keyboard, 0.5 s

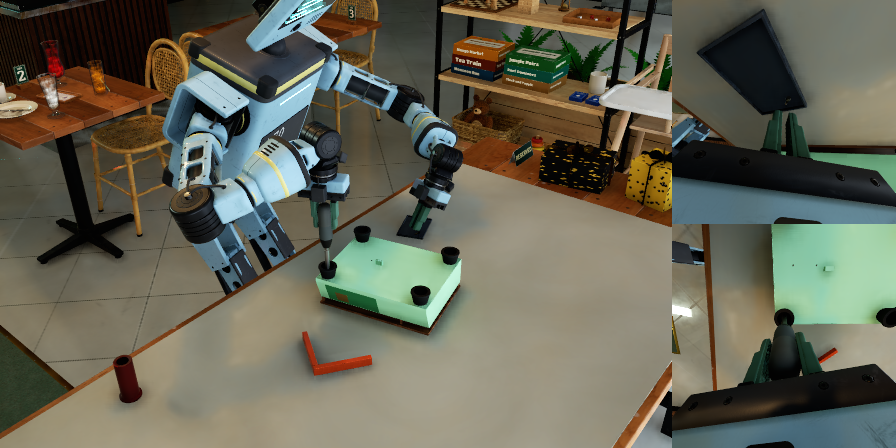R -55 823 1415, 1 100 1, 96 0 -27, 32. L 191 1023 1728, -42 87 -27, 54 0 -84, 8. Base. Camera 1060, -2 51 86, 100 4 0

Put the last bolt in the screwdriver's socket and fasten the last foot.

R> x32 L> a1 f11
